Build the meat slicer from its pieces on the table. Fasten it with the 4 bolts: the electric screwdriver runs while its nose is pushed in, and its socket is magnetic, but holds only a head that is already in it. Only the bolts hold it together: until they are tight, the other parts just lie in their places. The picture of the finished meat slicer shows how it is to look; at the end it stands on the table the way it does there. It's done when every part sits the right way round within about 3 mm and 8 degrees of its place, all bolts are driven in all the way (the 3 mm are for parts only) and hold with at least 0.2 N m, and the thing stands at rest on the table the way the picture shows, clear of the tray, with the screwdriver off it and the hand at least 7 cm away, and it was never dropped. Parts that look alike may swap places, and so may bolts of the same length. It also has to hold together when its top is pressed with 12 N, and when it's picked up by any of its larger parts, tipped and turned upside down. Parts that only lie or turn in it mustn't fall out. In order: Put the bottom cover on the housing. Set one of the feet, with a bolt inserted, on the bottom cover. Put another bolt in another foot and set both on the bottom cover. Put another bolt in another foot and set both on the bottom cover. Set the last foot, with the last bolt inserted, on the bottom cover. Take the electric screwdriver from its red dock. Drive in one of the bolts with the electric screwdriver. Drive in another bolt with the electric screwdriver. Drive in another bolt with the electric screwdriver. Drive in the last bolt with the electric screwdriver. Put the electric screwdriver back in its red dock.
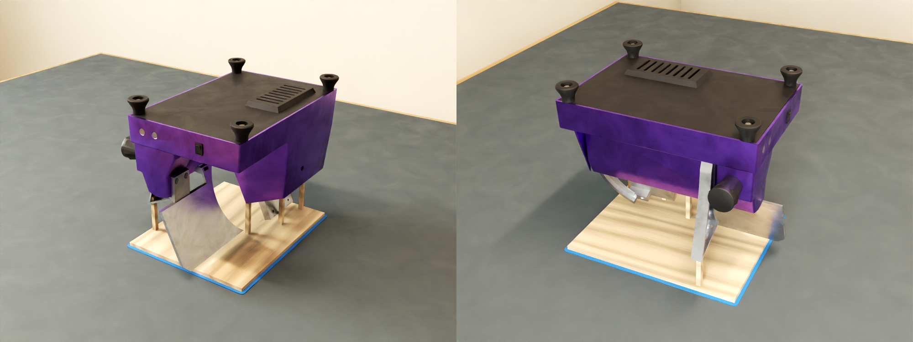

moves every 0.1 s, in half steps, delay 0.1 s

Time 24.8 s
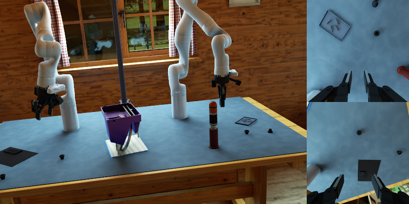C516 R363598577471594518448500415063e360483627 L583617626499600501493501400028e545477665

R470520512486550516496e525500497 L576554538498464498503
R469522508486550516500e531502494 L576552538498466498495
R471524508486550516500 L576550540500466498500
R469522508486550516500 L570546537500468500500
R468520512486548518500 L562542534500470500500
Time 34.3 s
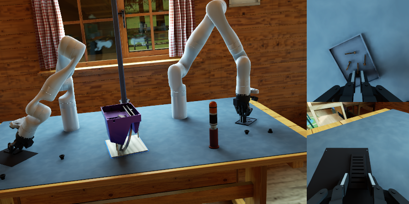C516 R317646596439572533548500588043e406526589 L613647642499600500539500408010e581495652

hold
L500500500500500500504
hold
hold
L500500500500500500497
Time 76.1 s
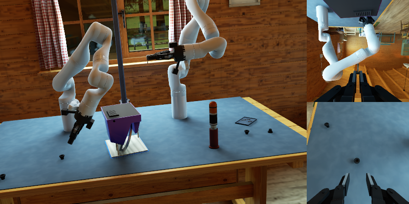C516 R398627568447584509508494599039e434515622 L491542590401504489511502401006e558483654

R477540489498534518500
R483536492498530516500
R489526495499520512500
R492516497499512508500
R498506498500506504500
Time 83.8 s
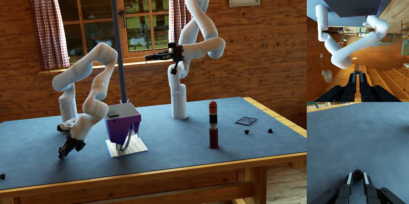C516 R386644568439575525539501592023e439536608 L488542590401504490511502401006e556483654

R504464500504496497500 L426490493
R508460503507492493500 L424492493
R517460508512482485500 L430498493
R523462511517474478500 L438506494
R529460510522468472500 L452510494
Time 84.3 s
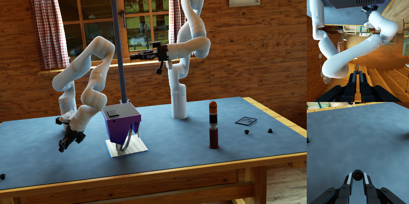C516 R387635569442578525532493594023e436528610 L471540588401504490510502400006e551482653

R531460510524464469500 L460510495
R533460508524462467500 L472506497
R531458508522460466500 L482504498
R533456508520458466500
R535458508520458466500
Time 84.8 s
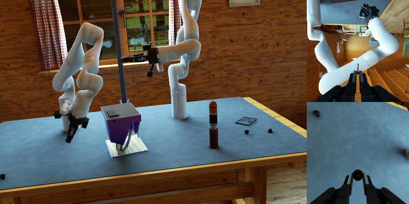C516 R395624572457587525494470595023e423511614 L461542587401504490510502401006e548482651

R535458510518458468500
R535456512516458468500
R537456511512456465500
R537460507512456467500
R537460507510456467500
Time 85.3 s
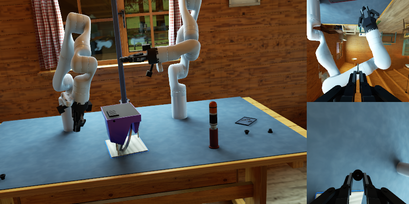C516 R403612575474593525448465578023e409498618 L461542587401504489511502401006e548482651

R535458508508454467500
R533456508504454466500
R535456508504454468500
R533458510502454470500
R531458512500452468500
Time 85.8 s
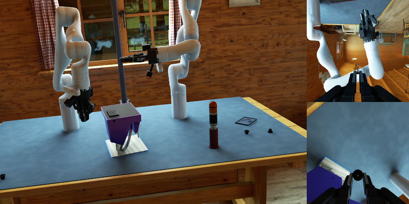C516 R412600576492597524413482545023e396490623 L461542587401504489511502401006e548482651

R533460510498452468500
R533460508498454469500
R533456508496454469500
R533456508492454469500
R535456510490454469500
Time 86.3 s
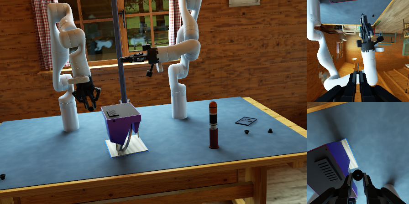C516 R420590578509597522400509503023e386484628 L461542587401504489511502401006e548482651

R537458513490452470500
R537456509488452470500
R537456509484454470500
R535458508483456472500
R535458510481456471500
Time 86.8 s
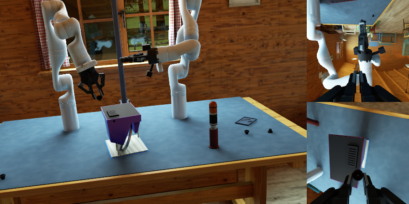C516 R429579580527595519415532458023e378480635 L461542587401504490511502401006e548482651

R533460508479456473500
R531462510479458473500
R531464512479458475500
R531464510477460475500
R533464510475462475500
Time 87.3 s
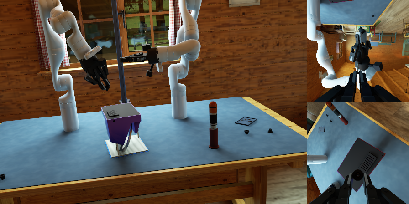C516 R438569582542590515448537423023e372478641 L461542587401504489511502401006e548482651

R531464510473462476500e475494519
R533462510471462476500e466496512
R533458508471462476500e463498507
R533458508471464476500
R531460508470468478500
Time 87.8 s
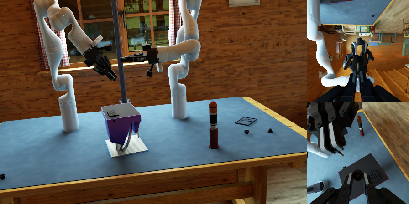C516 R447559584556582510486522403023e365476645 L461542587401504489511502401006e548482651

R523470509476474483500
R514478504483482488500
R506488503491490493500
R502494500
hold
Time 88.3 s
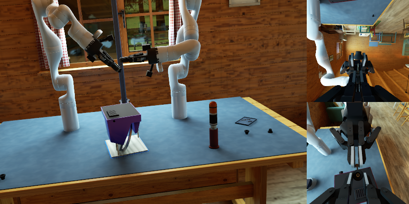C516 R453551585565576508509503400023e363476648 L461542587401504490511502401006e548482651

hold
hold
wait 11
L496502500
L490504499
L486508498
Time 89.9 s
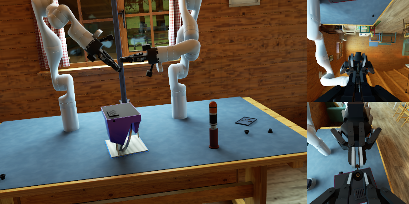C516 R453551585565576508509503400023e363476648 L461542587401504489511502401006e548482651

L488510499
L492512499
L496512500
L500510500
L502508500
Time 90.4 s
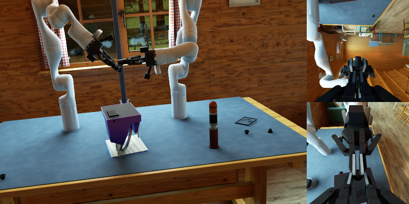C516 R453551585565576508509503400023e363476648 L458545587401504490511502401006e548483648

L502506500
R500498500 L502506500
hold
hold
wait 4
L500500498
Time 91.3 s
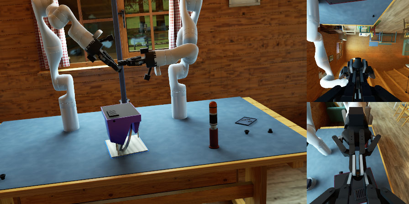C516 R453551585565576508509503400023e363476648 L458546587401504490510502401006e549484647

L500498498
L502496500
L502496502
hold
L500502500
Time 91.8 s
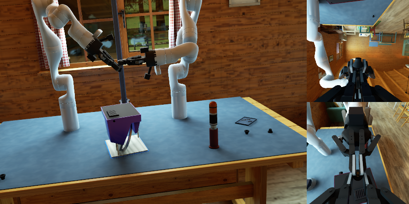C516 R453551585565576508509502400023e363476648 L459545587401504489511502401006e548483648

L500506498
L500506498
L500504498
L500504498
hold
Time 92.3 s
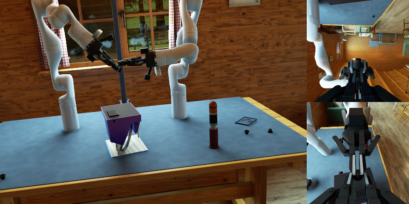C516 R453551585565576508509503400023e363476648 L459546587401504490510502401006e549484647

hold
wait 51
L500502498500500500515
L500502498500500500504
hold
L500502502
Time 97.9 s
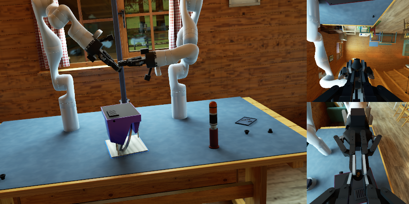C516 R453551585565576508509503400023e363476648 L459546586401504490510502401010e549484646

hold
hold
hold
L501500504
R500500496 L509498505
R500504496 L520496504
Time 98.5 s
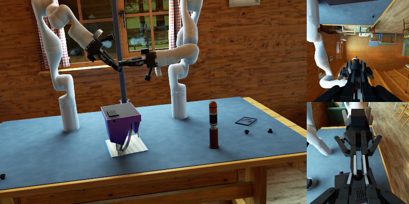C516 R453551585565576508509503400023e363476648 L460546587401504490510502401010e549484647

R503512494e494504485 L532494502
R509530489 L546494504
R515550478 L562496508
R520574472502500498500 L575494509502500498500
R524590469 L587494511506500497504
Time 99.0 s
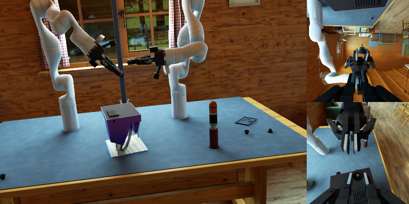C516 R456559582565576508509503400023e362477643 L471545588401504489511502401010e552483650

R528598465 L591506513513500492500
R532596466500502500500 L591524517522498489500
R528592465 L588540521528496483500
R522580468 L590548521535496480500
R513564477 L592552523537494478500
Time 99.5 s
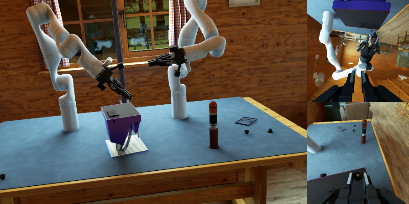C516 R463584573565575509509504400023e365485622 L495551593402517488515519403014e556482656

R508546487500502500500 L592554525539492479500
R505530495 L590558525537490476505
R502518498 L588562525537490476504
R500510500 L588562521537488476500
R500506500 L590560521537486476505
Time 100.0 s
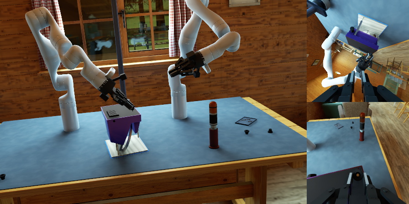C516 R465593570565575508508504400023e366490613 L519566599409539489530546416019e559482658

L594560526535484476500
L597560528533482476503
L599560528533480476500
L599558526531478476500
L596560526531478476500
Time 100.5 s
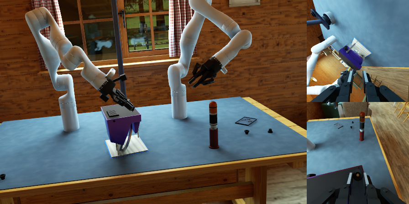C516 R465594570565575508508504400023e366490613 L544582606421560490553560440021e562484657

L589560527529478475503
L583562528529476475500
L581560532527474475500
L580556538525474475500
L581554544523472475500
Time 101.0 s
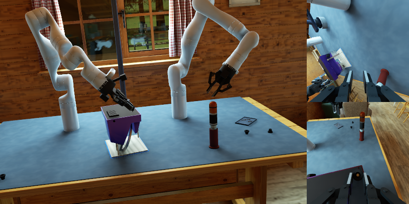C516 R465594570565575508508504400023e366490613 L567598614437577492575558470024e566486655

L583556547523470475500e499502492
L585558547521470474505
L583556543519470474500
L583554543519468474500
L581554544517468474497
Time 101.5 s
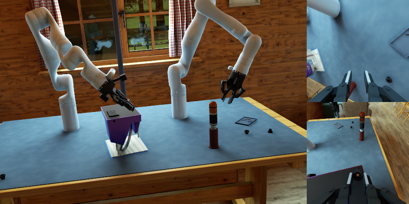C516 R465594570565575508508504400023e366490613 L589613626457590494590543503029e568487653

L581554546515466474500
L581554548514466471500
L580554550514466471500
L582554551511464473500
L581554548507466475500
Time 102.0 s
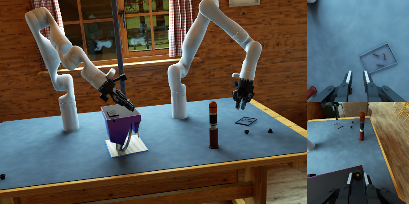C516 R465594570565575508508504400023e366490613 L611627639480598497591520537026e572490649

L575548542507468475500e523522481
L560540534507474479500
L542526521504482484500
R500500500 L526516515501490490500
L511506505501496494500
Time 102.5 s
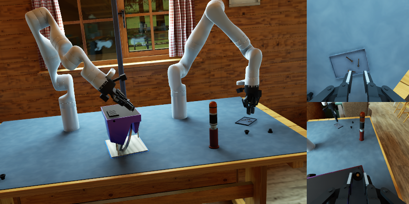C516 R465594570565575508508504400023e366490613 L627638648498600499582502558026e578496646

hold
hold
hold
hold
hold
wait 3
